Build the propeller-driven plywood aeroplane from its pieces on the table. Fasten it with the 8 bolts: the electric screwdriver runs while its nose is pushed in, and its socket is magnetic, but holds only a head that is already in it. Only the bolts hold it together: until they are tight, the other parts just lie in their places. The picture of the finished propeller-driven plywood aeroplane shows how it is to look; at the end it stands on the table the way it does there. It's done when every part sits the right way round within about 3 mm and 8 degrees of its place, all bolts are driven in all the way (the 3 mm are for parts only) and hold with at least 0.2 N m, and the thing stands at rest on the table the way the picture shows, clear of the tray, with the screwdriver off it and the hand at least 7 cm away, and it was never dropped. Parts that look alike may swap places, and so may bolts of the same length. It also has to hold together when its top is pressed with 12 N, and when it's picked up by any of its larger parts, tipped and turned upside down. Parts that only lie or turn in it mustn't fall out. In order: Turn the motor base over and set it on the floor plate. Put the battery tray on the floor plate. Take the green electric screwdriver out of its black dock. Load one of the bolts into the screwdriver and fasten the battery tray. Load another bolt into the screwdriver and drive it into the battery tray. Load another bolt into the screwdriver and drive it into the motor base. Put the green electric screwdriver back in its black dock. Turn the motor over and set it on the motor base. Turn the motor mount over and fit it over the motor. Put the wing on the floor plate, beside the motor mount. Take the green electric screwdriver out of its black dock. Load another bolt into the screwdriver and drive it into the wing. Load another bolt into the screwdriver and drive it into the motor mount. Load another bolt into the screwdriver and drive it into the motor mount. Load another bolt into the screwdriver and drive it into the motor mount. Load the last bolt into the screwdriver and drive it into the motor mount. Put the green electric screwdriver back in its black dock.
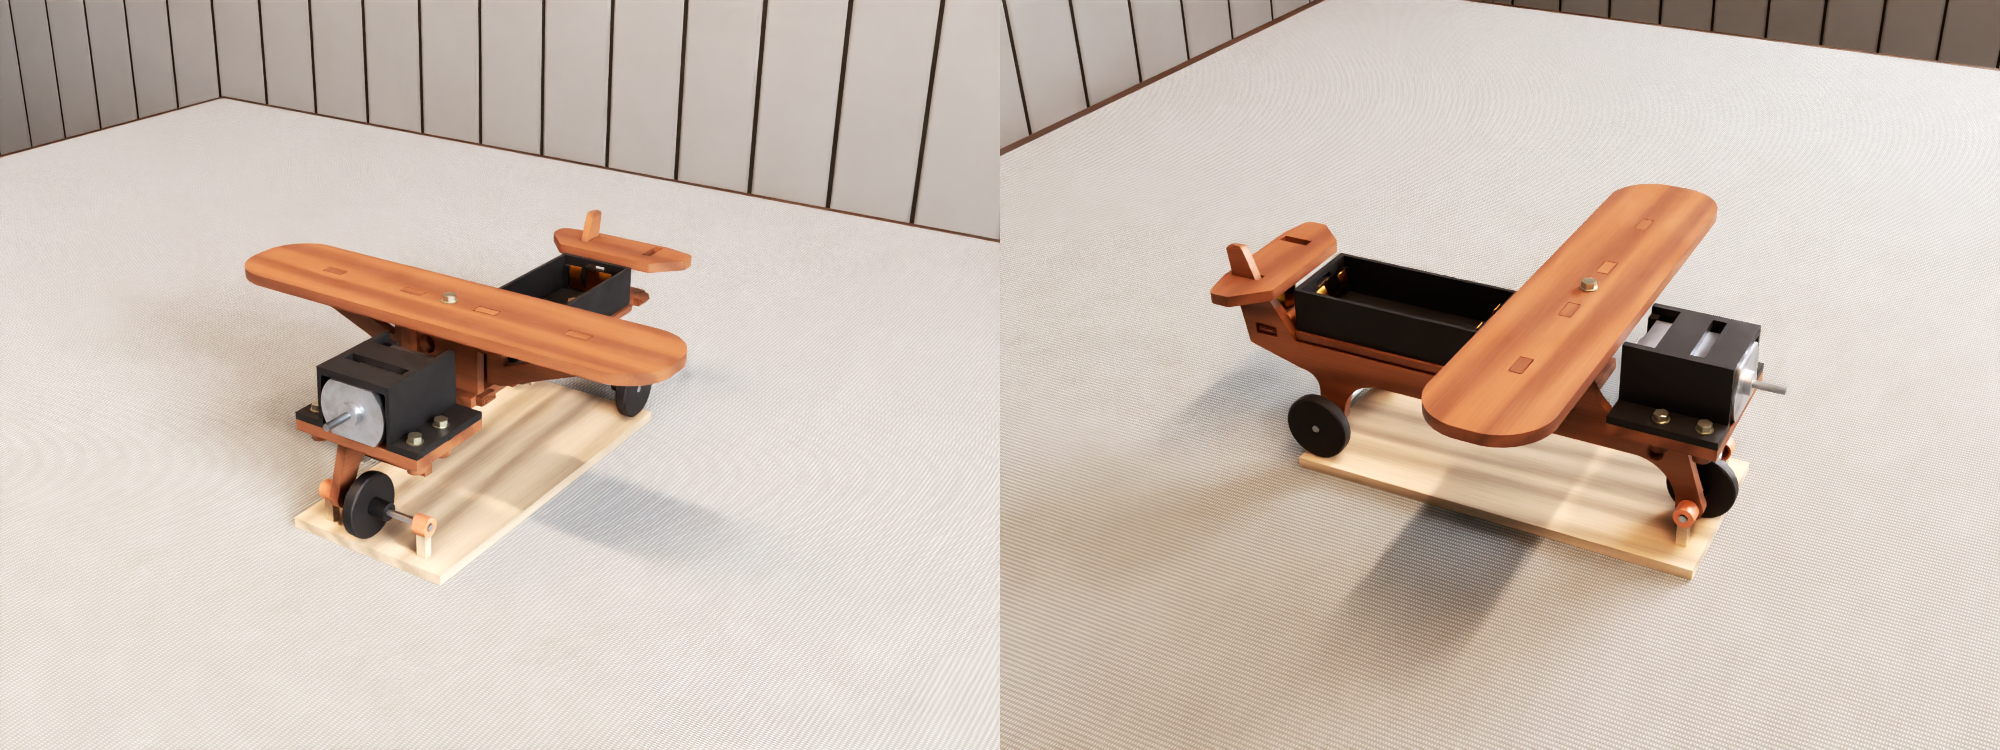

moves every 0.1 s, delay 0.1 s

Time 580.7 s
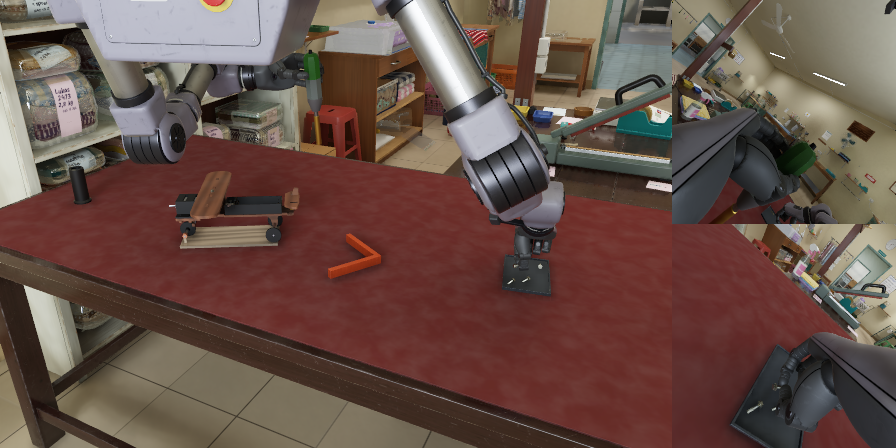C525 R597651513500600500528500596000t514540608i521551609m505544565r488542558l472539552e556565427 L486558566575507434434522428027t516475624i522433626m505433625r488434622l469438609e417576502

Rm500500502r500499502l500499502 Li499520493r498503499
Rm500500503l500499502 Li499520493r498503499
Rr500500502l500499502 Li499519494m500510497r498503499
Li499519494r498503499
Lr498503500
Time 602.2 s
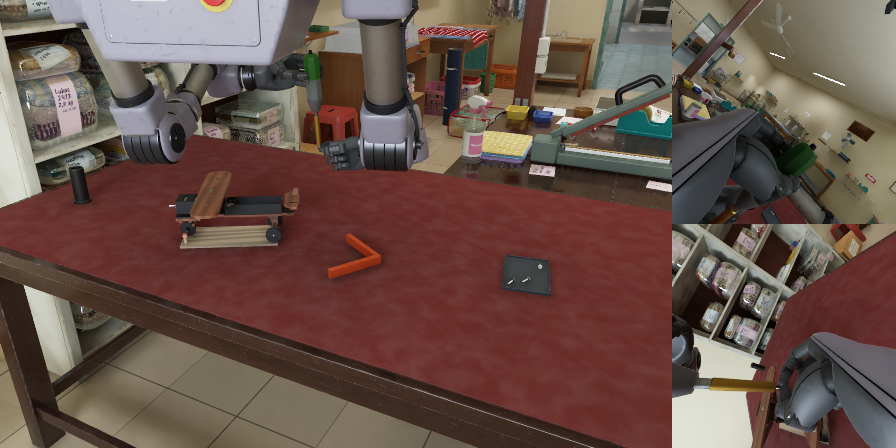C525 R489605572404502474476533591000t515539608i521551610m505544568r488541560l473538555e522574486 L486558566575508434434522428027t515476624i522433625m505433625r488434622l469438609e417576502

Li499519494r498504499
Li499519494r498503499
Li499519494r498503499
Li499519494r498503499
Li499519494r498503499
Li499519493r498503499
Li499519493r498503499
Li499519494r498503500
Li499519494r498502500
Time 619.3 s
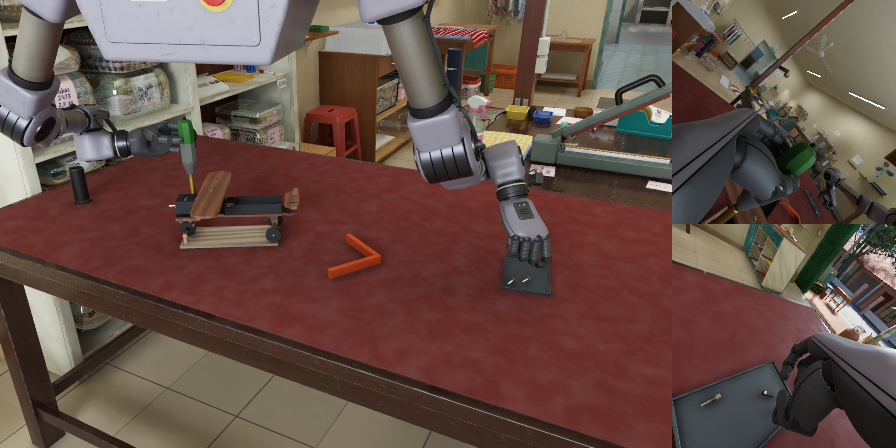C525 R599647509500600500528500404005t515533609i522561610m505543574r489540566l473537559e545573471 L411596572589501454454506411027t516475624i522433626m505433625r488434622l469438609e359564500

Li499520493r498504499
Lt501466488i499519494m500508498r498502500
L499504498t501465486i499517494r498501500
Lt501466487i499519494m500509497r498503499
Lt501468488i499520494r498504499
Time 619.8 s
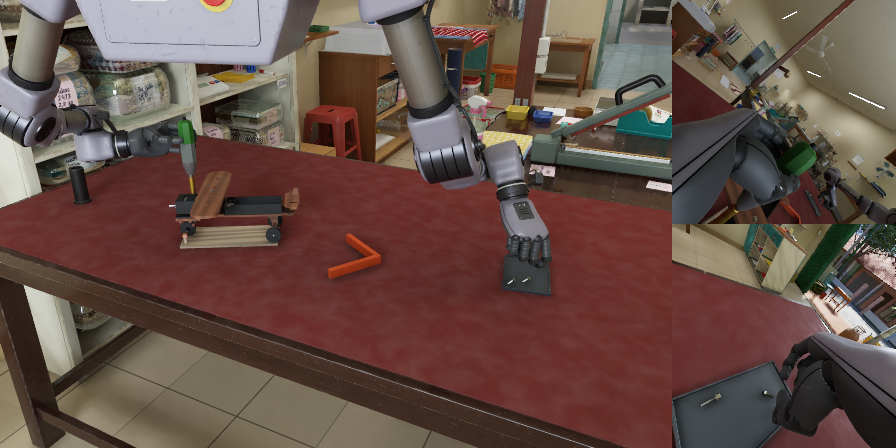C525 R599647509500600500528500404005t515533609i522561610m505543574r489540566l473537559e545573471 L411597572589501454454506411027t516475624i522432626m505433625r488434622l469438609e360564500

Li499520493r498504499
Li499520493r498504499
Lt500468488i499520493r498504499
Li499520493r498504499
Li499520493r498504499
Li499520493r498504499
Li499520493r498504499
Li499520493r498504499
Li499520493r498504499
Li499520493r498504499
Li499520493r498504499
Li499520493r498504499
L500503499i499520493r498504499
L500500499i499520493r498504499
L500498499i499520493r498504499
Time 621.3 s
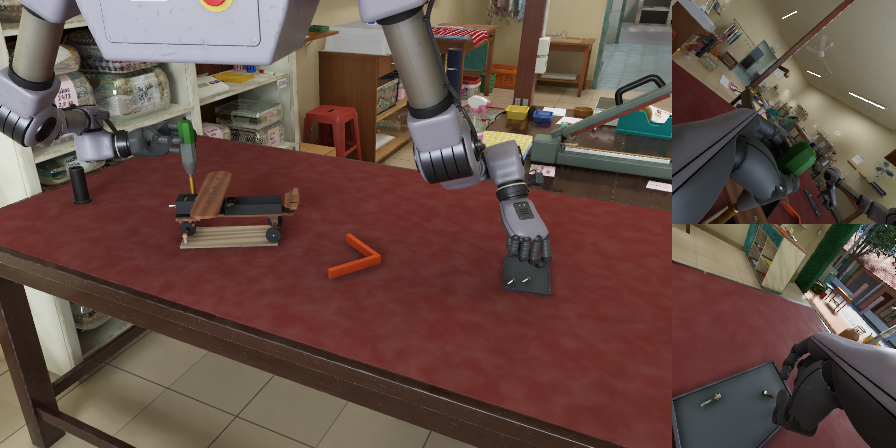C525 R599647509500600500528500404005t515533609i522561610m505543574r489540566l473537559e545573471 L411596572589501454454506411027t516475624i522432626m505433625r488434622l469438609e360564501

L500497499i499520493r498504499
L500496499i499520493r498504499
L500495500i499520493r498504499
L500493500i499520493r498504499
L500491501i499519493r498504499
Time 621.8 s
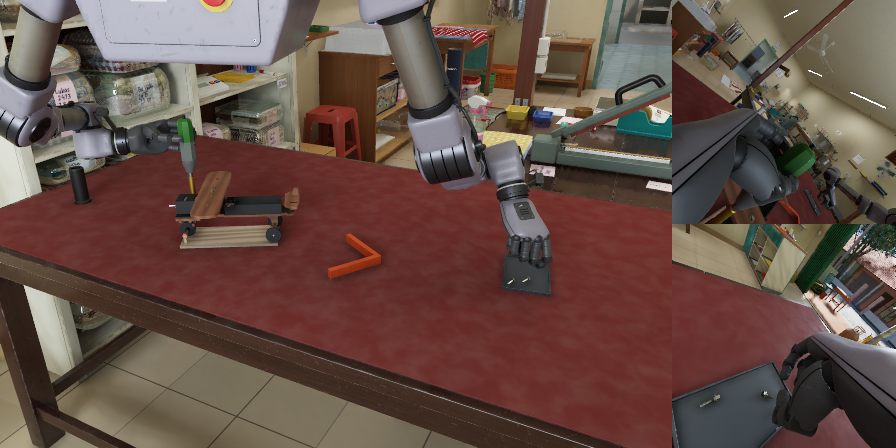C525 R599647509500600500528500404005t515533609i522561610m505543574r489540566l473537559e545573471 L411594572589501454454505411027t514475624i522433625m505433625r487433622l469438609e358563499

L500491501i499519493r498504499
L500492500t505468488i499518494m500511496r498506498
L500492499i499518494r498506498l500502500
L499493500t506467488i499518494r498506498l500502500
L499494501i499518494m500510496r498505499l500502500
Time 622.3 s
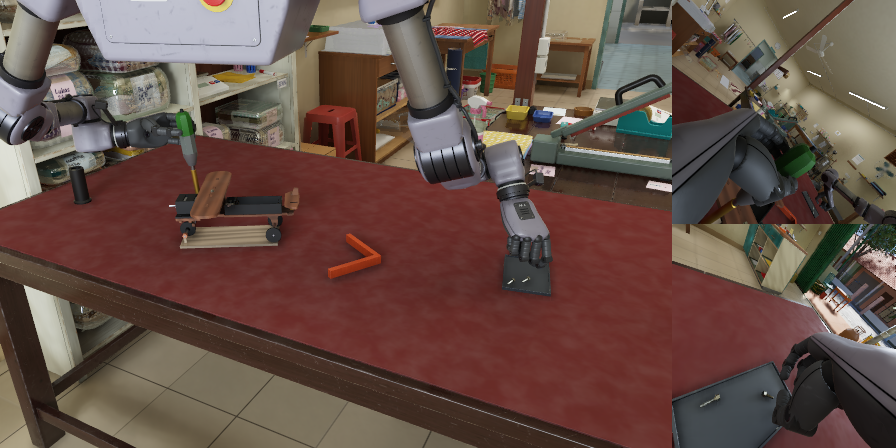C525 R599647509500600500528500404005t515533609i522561610m505543574r489540566l473537559e545573471 L411590572589501454454506411027t513476624i522434625m505433625r487433622l469439609e355562498

Lt506467488i499518494r498504499l499500500
Li499518494r498504499l499500500
Li499518494r498505499l499500500
Li499518494r498505499l499500500
Lt506467488i499518494r498505499l499500500
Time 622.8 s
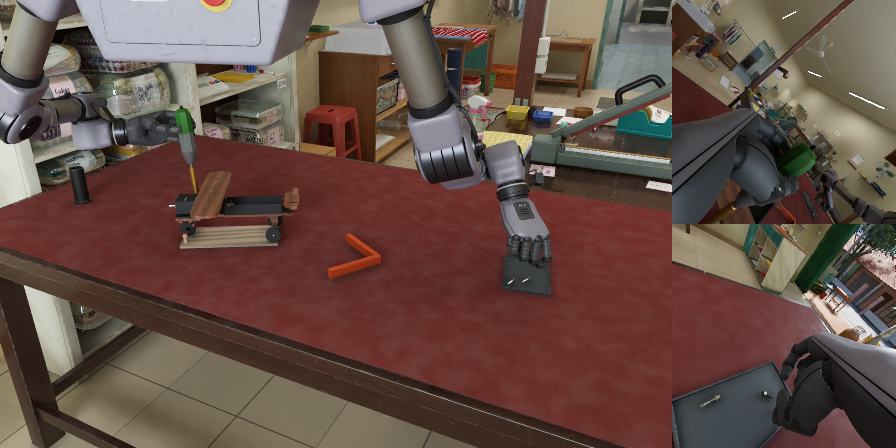C525 R599647509500600500528500404005t515533609i522561610m505543574r489540566l473537559e545573471 L411589572589501454454506411027t514476624i522434625m505433625r487433622l469439609e355562498

Li499518495r498504499l500501500
Li499518495r498504499
Li499518494r498504499
Li499519494r498504499l500499500
Li499519494r498504499
Li499518494r498504499
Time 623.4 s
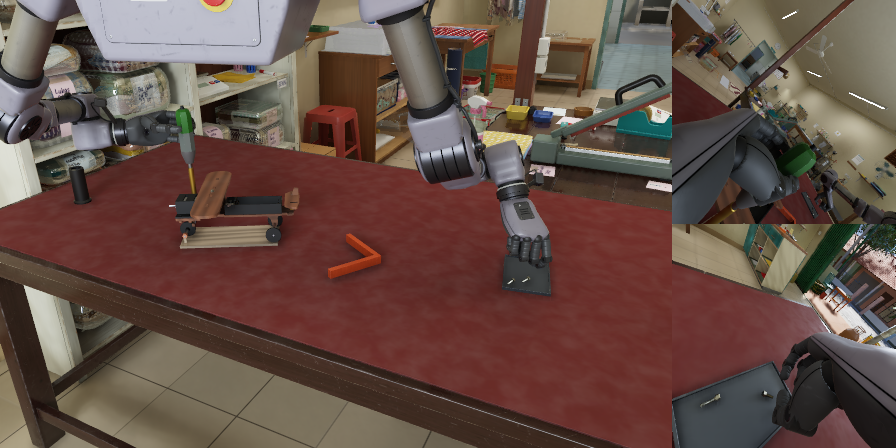C525 R599647509500600500528500404005t515533609i522561610m505543574r489540566l473537559e545573471 L411589572589501454454506411027t515476624i522433626m505433625r487433622l469439609e355562498

Li499518494r498504499l500501500
Li499519494r498504499
Li499519494r498504499
Lt506467488i499519494r498504499
Li499519494r498504499
Li499519494r498504499l500499500
Li499519494r498504499
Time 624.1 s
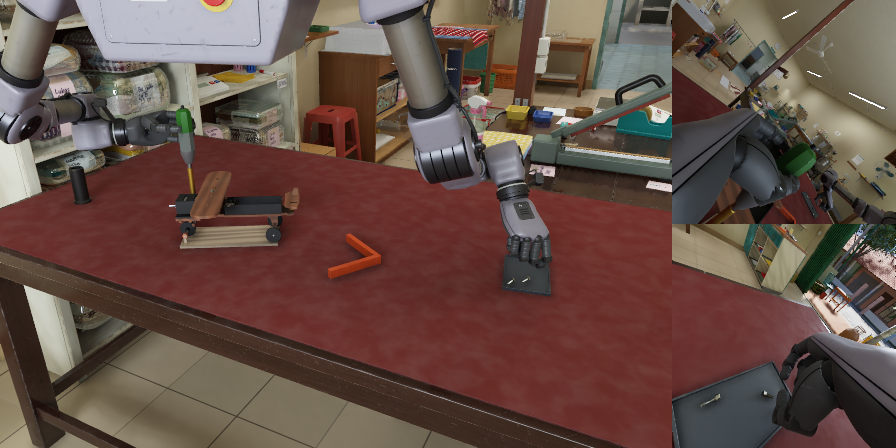C525 R599647509500600500528500404005t515533609i522561610m505543574r489540566l473537559e545573471 L411590572589501454454506411027t515476624i522433626m505433625r488434622l469439609e355562498

Li499519494r498504499
Li499519494r498503499l500501500
Li499519494r498503499
Li499519494r498503499
Li499519493m500509497r498503499l500499500
Lt504467488i499519493r498503499
Li499519494r498503499
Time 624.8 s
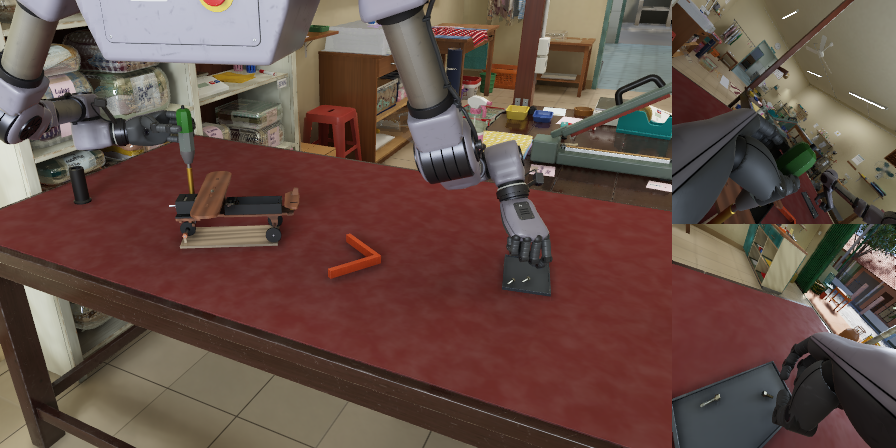C525 R599647509500600500528500404005t515533609i522561610m505543574r489540566l473537559e545573471 L411590572589501454454506411027t516476624i522433626m505433625r488434622l469439609e355562498

Li499519494r498503499l500501500
Li499518494r498503499
Lt505467488i499519494r498503499
Li499519494r498503499
Li499519494r498503500l500499500
Li499519494r498503500
Li499519494r498503499
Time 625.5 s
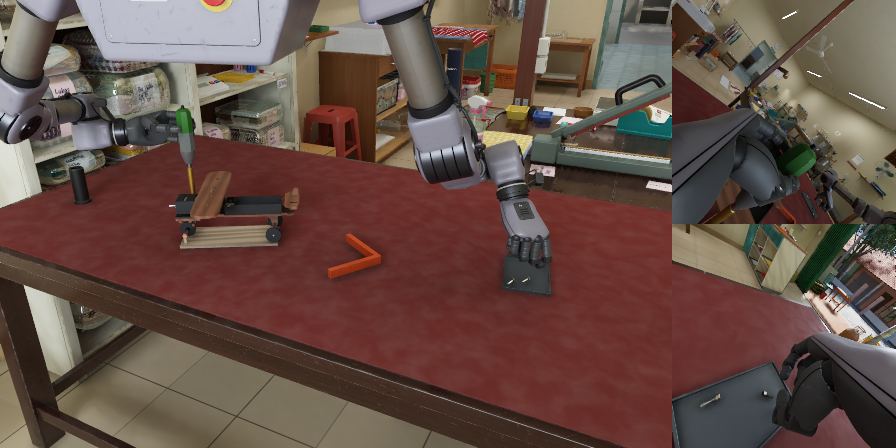C525 R599647509500600500528500404005t515533609i522561610m505543574r489540566l473537559e545573471 L411590572589501454454506411027t515475624i522433626m505433625r487433622l469439609e355562498

Li499519494r498504499l500501500
Li499519494r498504499
Li499519494r498503499
Li499519494r498503499
Li499519494r498503499l500499500
Li499519494r498503499
Li499519494r498503499
Li499519494r498503499l500501500
Lt506467488i499519494r498503499
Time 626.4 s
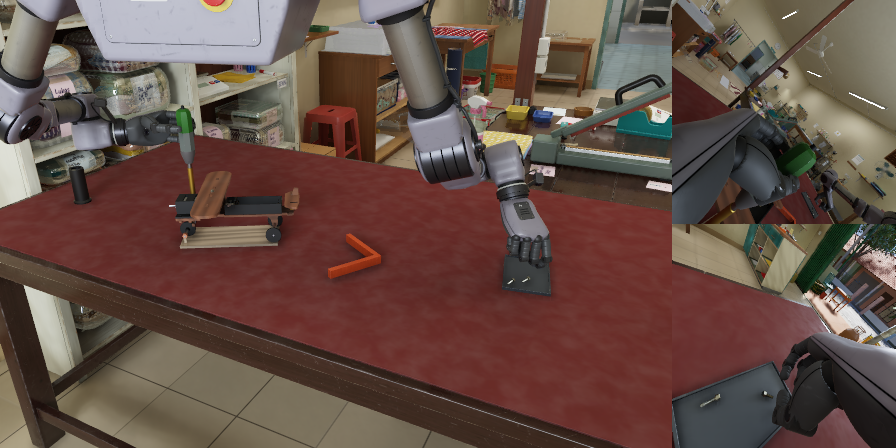C525 R599647509500600500528500404005t515533609i522561610m505543574r489540566l473537559e545573471 L411590572589501454454506411027t515475624i522433626m505433625r487433621l469438609e355562498

Li499519494r498503500
Li499519494r498503500
Li499519493r498503500l500499500
Lt504467488i499520493r498504499
Li499520493r498504499
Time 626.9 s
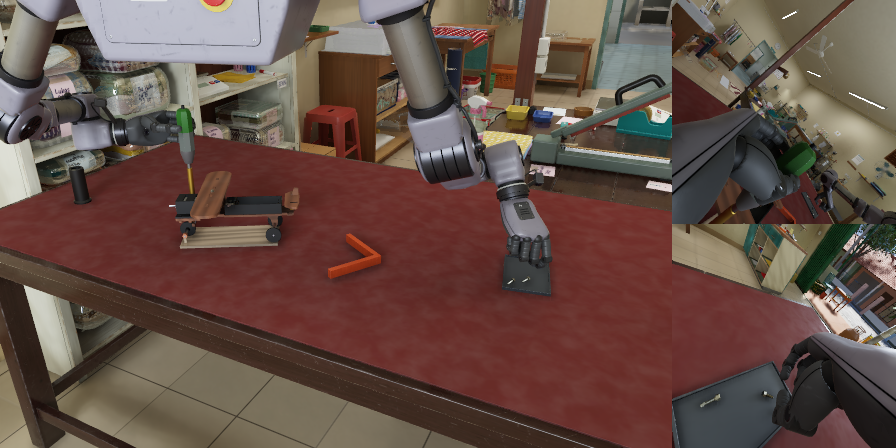C525 R599647509500600500528500404005t515533609i522561610m505543574r489540566l473537559e545573471 L411590572589501454454506411027t516475624i522433626m505433625r488434622l469439609e355562498

Li499519494r498504499
Li499519494r498504499l500501500
Li499519494r498504499
Li499519494r498504499
Li499519494r498504499
Li499519494r498504499l500499500
Li499519494r498504499
Li499519494r498504499
Li499519494r498504499
Li499519494r498504499l500501500
Li499519494r498504499
Li499519494r498504499
Li499519494r498504499
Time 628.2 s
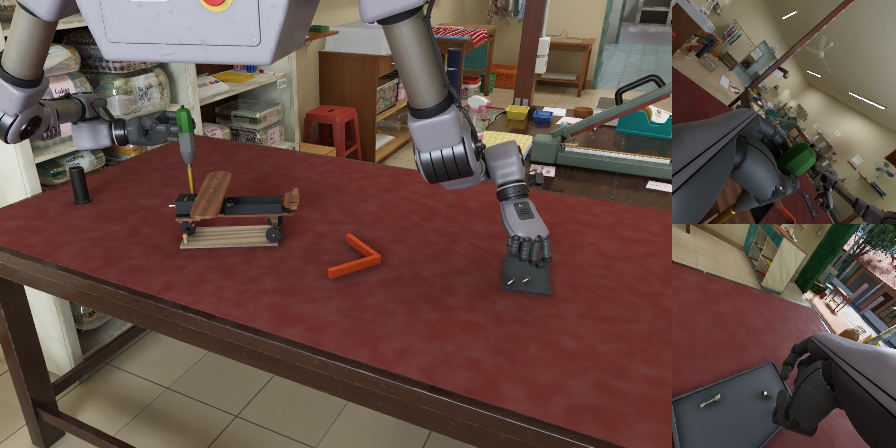C525 R599647509500600500528500404005t515533609i522561610m505543574r489540566l473537559e545573471 L411590572589501454454506411027t516475624i522433626m505433625r488434622l469438610e355562498

Li499519494r498504499l500499500
Li499519494r498504499
Li499519494r498504499
Li499519494r498504499
Li499519494r498504499l500501500
Li499519493r498504499
Li499519493r498504499
Lr498504499
Li499519494r498504499l500499500
Li499519494r498504499
Li499519494r498504499
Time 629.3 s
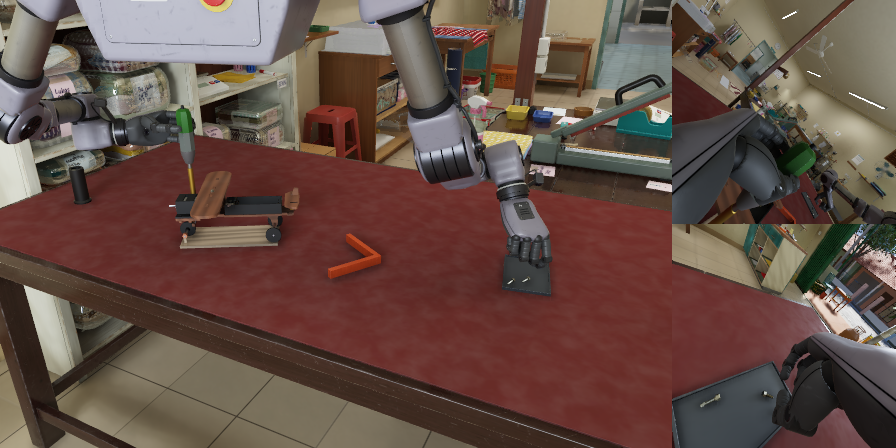C525 R599647509500600500528500404005t515533609i522561610m505543574r489540566l473537559e545573471 L411590572589501454454506411027t516475624i522433625m505433625r488434622l469438610e355562498

Li499519494r498504499
Li499519494r498504499l500501500
Li499519494r498504499
Li499519494r498504499
Li499519494r498504499
Li499519494r498504499l500499500
Li499519494r498504499
Li499519494r498504499
Li499519494r498504499
Li499519494r498504499l500501500
Li499519494r498504499
Li499519494r498504499
Li499519494r498504499
Li499519494r498504499l500499500
Li499519494r498504499
Li499519494r498504499
Li499519494r498504499
Li499519494r498504499l500501500
L500499500i499519494r498504499
R499507500 L500492500i499519494r498504499
R499515499500498500500 L500483501i499519494r498504499
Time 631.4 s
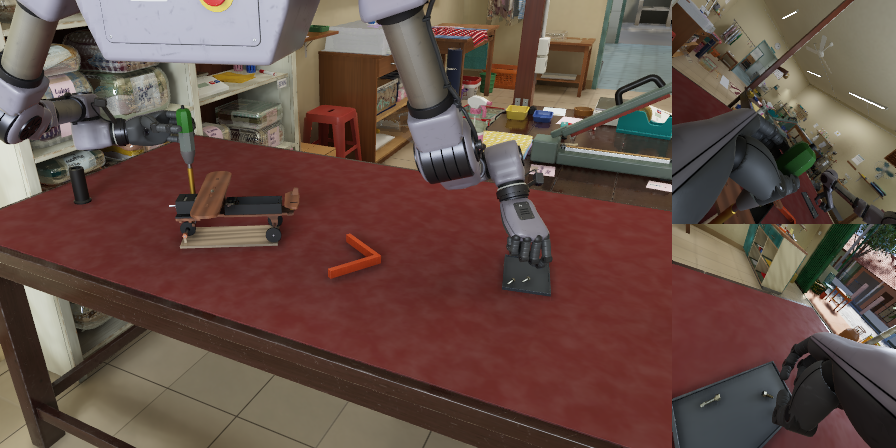C525 R599647509500600500528500404005t515533609i522561610m505543574r489540566l473537559e545573472 L411589572589501454454506411027t516475624i522433626m505433625r488434622l469439609e354562498

R498522499 L502474501i499519494r498504499l500499500
R498523500 L506469501501501500500i499519494r498504499
R500518501 L517473500501504500500i499519494r498504499
R501513501 L529479499502506500500i499519494r498504499
R501507500 L541485499502508499500i499519494r498504499l500501500
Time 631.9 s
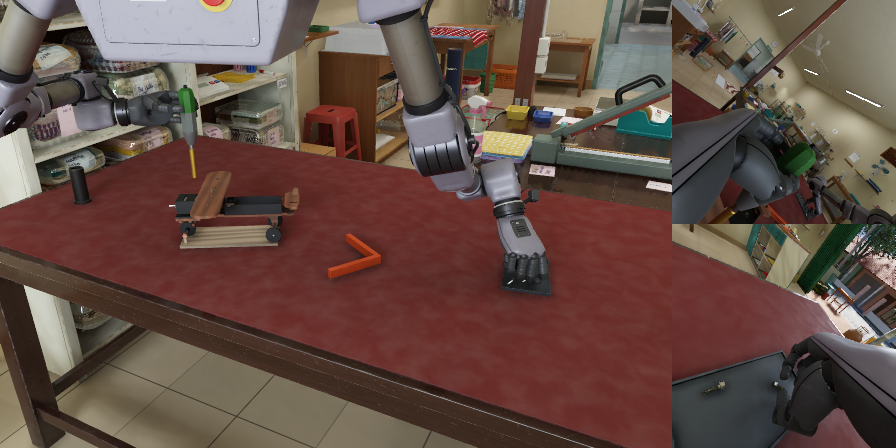C525 R598657509500600500530500404005t515533609i522561610m505543574r489540566l473537559e543572477 L415577572587502451451507413027t516475624i522433626m505433625r488434622l469438610e350559497

L548487498503509499500i499519494r498504499
L551487498503510499500i499519494r498504499
L551486497504511499500i499519494r498504499
L551485497504511500500i499519494r498504499l500499500
L551486497504510500500i499519494r498504499
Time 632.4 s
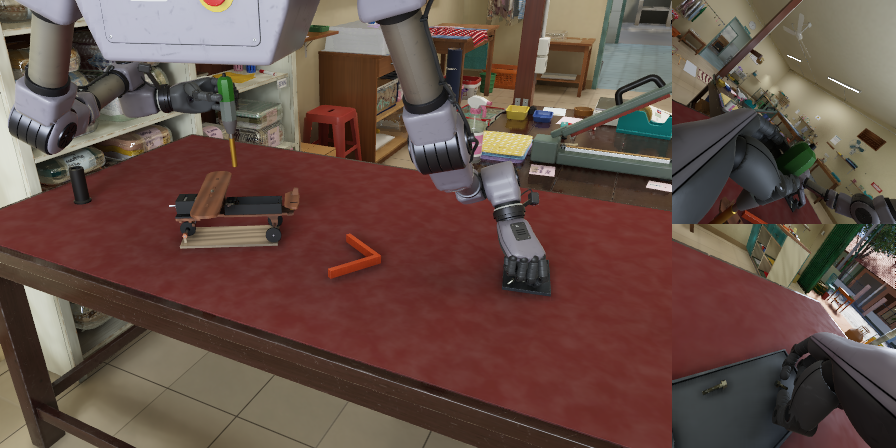C525 R598658509500600500530500404005t515533608i522561610m505543574r489540566l473537559e543572478 L440570570577504437437512423027t516475624i522433626m505433625r488434622l469439609e368568502

L552485497503510500500i499519494r498504499
L552485498503510500500i499519494r498504499
L552485498504510500500i499519494r498504499l500501500
Rt500499500 L553486498504510499500i499519494r498504499
L552486498503510499500i499519494r498504499
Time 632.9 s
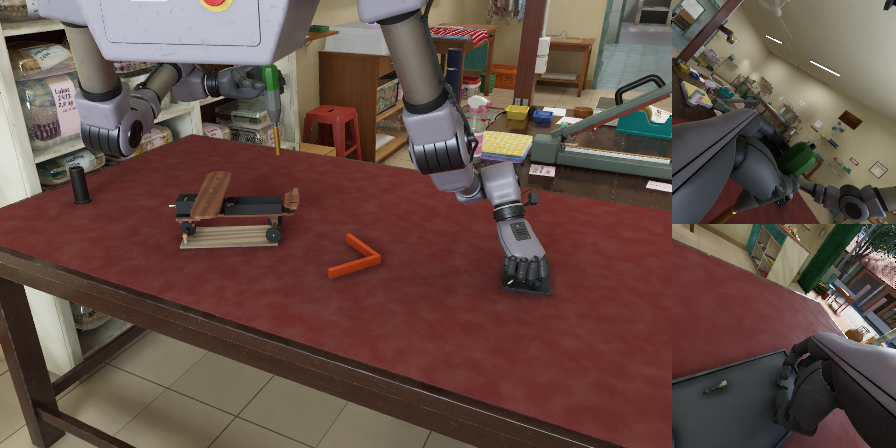C525 R598658509500600500530500404005t515533608i522561610m505543574r489540566l473537559e543572478 L469563568563508423423517439027t516475624i522433626m505433625r488434622l469439610e401573512

L549486499503510500500i499519494r498504499
L540488498503508500500i499519494r498504499l500499500
L529491498503506500500i499519494r498504499
L514496498i499519494r498504499
L505498500i499519494r498504499
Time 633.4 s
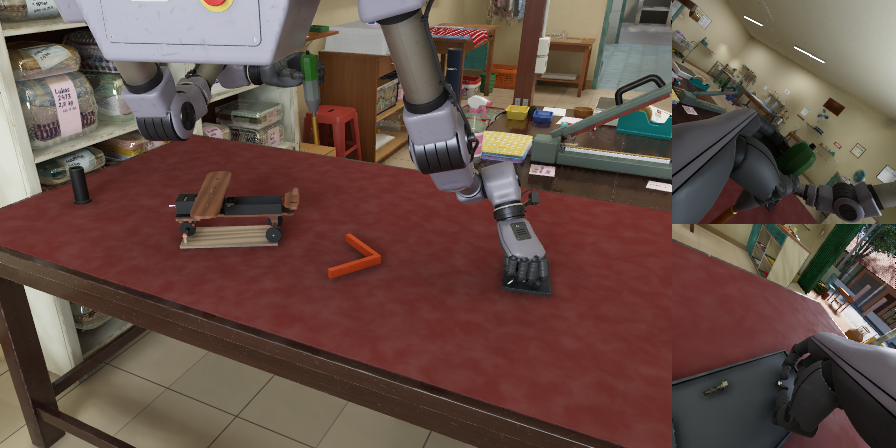C525 R599658509500600500530500404005t515532608i522561610m505543574r489540566l473537559e543572478 L486558567553511416416520450027t516475624i522433626m505433625r488434622l469438610e420569517

Li499519494r498504499l500501500
Li499519494r498504499
Li499519494r498504499
Li499519494r498504499
Li499519494r498504499l500499500
Li499519494r498504499
Li499519494r498504499
Li499519494r498504499
Li499519494r498504499l500501500
R500501500 Li499519494r498504499
R500502500 Lt504467488i499519494r498504499
R500503500 Li499519494r498504499
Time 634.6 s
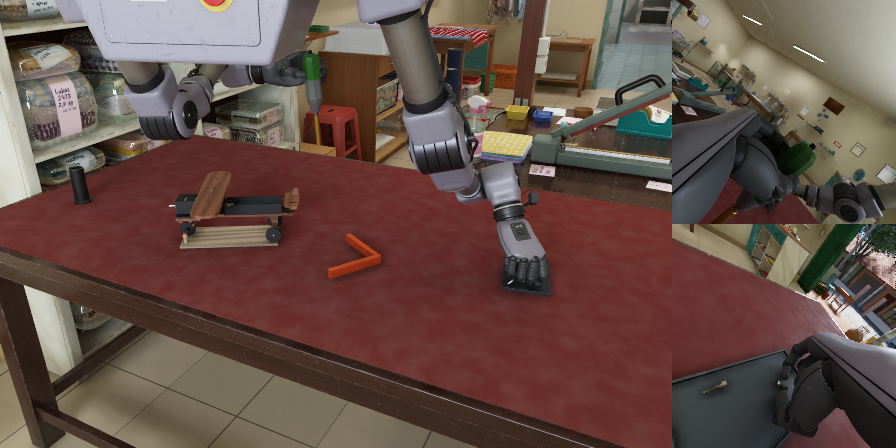C525 R598658509500600500530500404005t515532608i522561609m505543574r489540566l473537559e543572478 L486558567553511416416520449027t516475624i522433626m505433625r488434622l469439610e420569517

Rt500501500 Li499519494r498504499l500499500
Li499519494r498504499
Ri500499501 Li499519494r498504499
Rt501504501i500496501 Li499519494r498504499
Rt500504501 Li499519494r498504499l500501500
Ri499496501 Li499519494r498504499
Rt500503500i500496500 Li499519494r498504499
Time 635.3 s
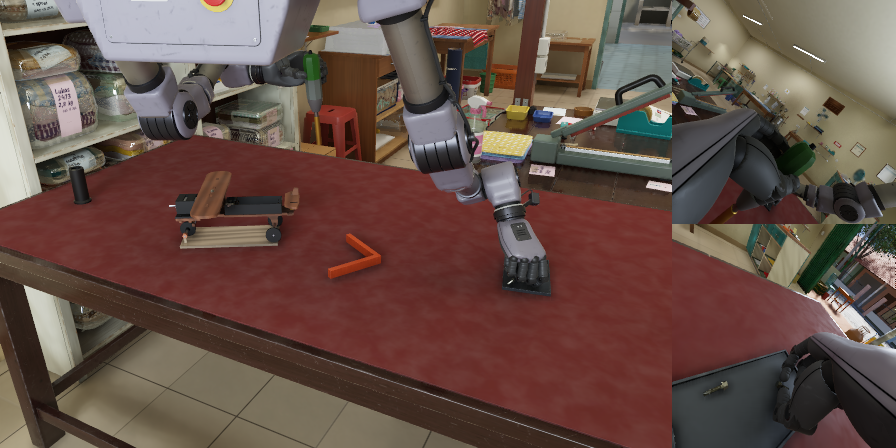C525 R599658509501600500530500404000t516536608i522557609m505543574r489540566l473537559e543572479 L486558567553511416416520449027t516475624i522433626m505433625r488434622l469438610e420569517

Ri500495500 L500499500i499519494r498504499
Rt500503500i500496500 Li499519494r498504499l500499500
Rt500503501i500501501 Li499519494r498504499
Rt500501499i500499499 Li499519494r498504499
Rt501502499i500497498m500500498r500500498l500501498 Li499519494r498504499
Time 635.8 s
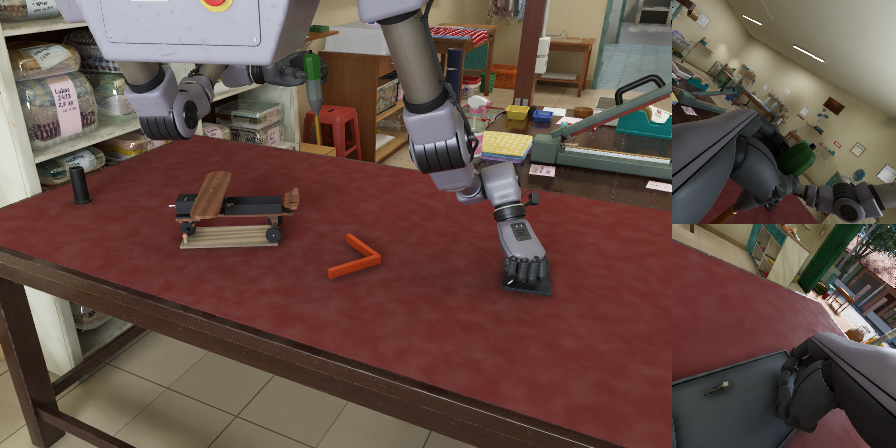C525 R599658509501600500530500404000t515539608i521553609m505543574r489540566l473537559e543572479 L486558567553511416416520449027t516475624i522433626m505433625r488434622l469438610e420569517

Rm500500497r500500497l500500498 Li499519494r498504499l500501500
Rm500500497r500500497l500500498 Li499519494r498504499
R499502500m500500497r500500497l500500498 Li499519494r498504499
Rm500500497 Li499519494r498504499
Rr500501498l500501499 Li499519494r498504499l500499500
Rl500501499 Li499519494r498504499
